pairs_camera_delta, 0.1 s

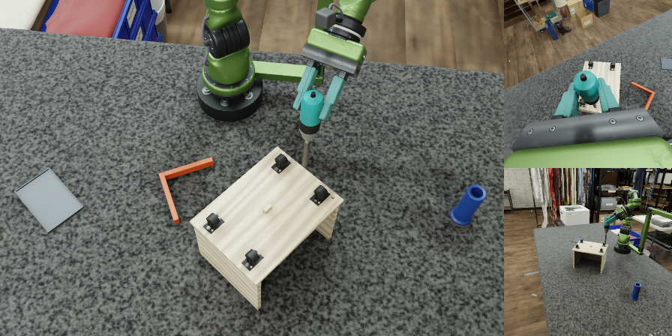R 102 -101 913, -36 92 13, -89 -38 26, 37. Camera 1108, -1 -53 -85

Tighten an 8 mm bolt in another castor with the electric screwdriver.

position x=+29 y=+26 z=-17 rotation rx=-0.3 ry=+0.3 rz=+0.4 grip=-9
